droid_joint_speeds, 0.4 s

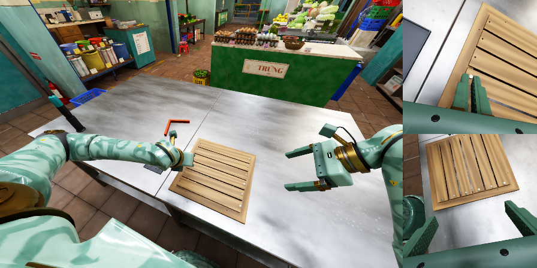R joints 44 27 -19 113 124 -134 12, 461 -137 192, 1 59 -81, 100 -3 -1, 110. L joints 54 57 -76 132 54 -92 117, 435 215 64, 51 -4 -86, 19 -97 15, 6. Torso joints 285. Base. Head 23 46. Camera 162 31 562, 64 27 -72, 39 -92 0

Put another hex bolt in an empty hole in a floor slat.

[0.00, 0.00, 0.00, 0.00, 0.00, 0.00, 0.00, 0.00, -0.04, -0.03, -0.03, -0.05, -0.10, 0.02, -0.03, 1.00, 0.000, 0.000, 0.000, 0.000, 0.00, 0.00]
